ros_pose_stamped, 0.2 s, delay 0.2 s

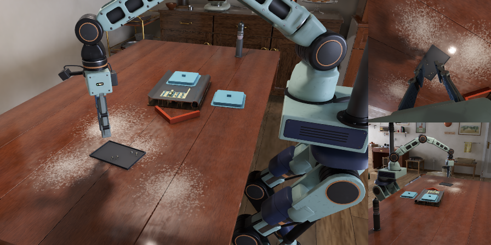R 585 286 110, 0 1 -100, 66 -75 0, 32. Base. Camera 111 928 554, 29 -82 -49, -94 -33 0
pose: {position: {x: 0.5855, y: 0.2861, z: 0.1097}, orientation: {x: -0.936, y: -0.353, z: -0.002, w: 0.002}}
gripper: {position: 0.0324}
base: {forward: 0.0000, left: 0.0000, turn_left: 0.000}

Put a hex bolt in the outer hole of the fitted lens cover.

pose: {position: {x: 0.5665, y: 0.2936, z: 0.0847}, orientation: {x: -0.811, y: -0.585, z: -0.010, w: 0.010}}
gripper: {position: 0.0107}
base: {forward: 0.0001, left: 0.0000, turn_left: 0.000}
